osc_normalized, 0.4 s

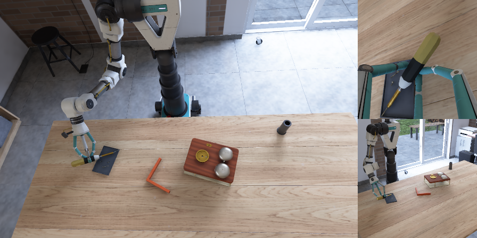R 560 -401 803, 67 9 -74, -57 -57 -59, 17, tips 0 -27 198, 4 7 195, -6 7 196. Base. Camera 908 167 1808, -49 -9 -86, -2 100 -9

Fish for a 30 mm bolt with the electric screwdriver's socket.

[0.019, 0.015, 0.001, 0.001, 0.002, 0.051, 0.78, 0.000, 0.000, 0.000, 0.000, 0.000, 0.000, 0.000, 0.000, 0.000, 0.000, 0.000, 0.000]
